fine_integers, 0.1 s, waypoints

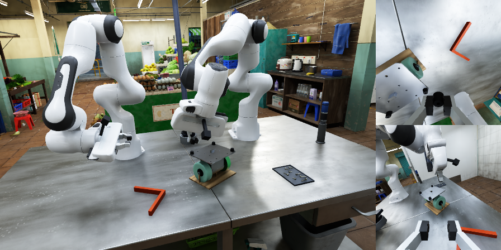R 438 -342 220, 20 98 -6, 94 -21 -27, 27. L 499 -102 213, -13 -30 -94, 0 -95 31, 14. Camera 1300 -319 541, -92 23 -31, 25 97 -5
43779,-34185,22024,-14973,-9152,-11283,2726,49860,-10178,21334,28241,-299,-1902,1414

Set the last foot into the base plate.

43862,-34115,21975,-15075,-9262,-11213,2726,50277,-5387,18803,30458,-89,-514,11
